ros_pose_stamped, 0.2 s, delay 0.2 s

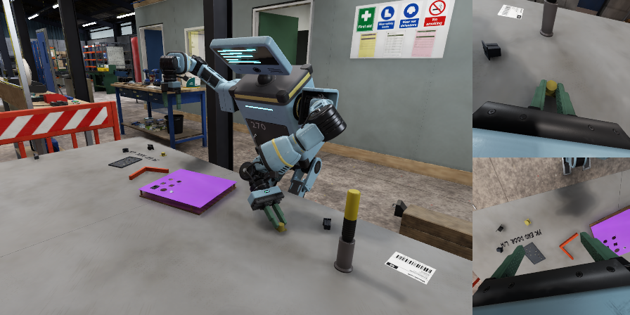R 404 -389 302, 0 0 -100, 0 100 0, 110. L 541 418 25, 23 81 -54, 96 -27 1, 20. Base. Camera 1207 896 523, -66 -67 -32, -71 70 0
right_pose: {position: {x: 0.4041, y: -0.3891, z: 0.3019}, orientation: {x: 0.000, y: 1.000, z: 0.001, w: 0.001}}
right_gripper: {position: 0.1100}
left_pose: {position: {x: 0.5405, y: 0.4183, z: 0.0253}, orientation: {x: -0.697, y: -0.534, z: -0.385, w: 0.285}}
left_gripper: {position: 0.0201}
base: {forward: 0.0000, left: 0.0000, turn_left: 0.000}

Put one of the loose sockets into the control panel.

right_pose: {position: {x: 0.4040, y: -0.3891, z: 0.3020}, orientation: {x: 0.000, y: 1.000, z: 0.001, w: 0.002}}
left_pose: {position: {x: 0.5395, y: 0.4198, z: 0.0554}, orientation: {x: -0.651, y: -0.602, z: -0.391, w: 0.245}}
left_gripper: {position: 0.0002}
base: {forward: 0.0000, left: 0.0002, turn_left: 0.000}
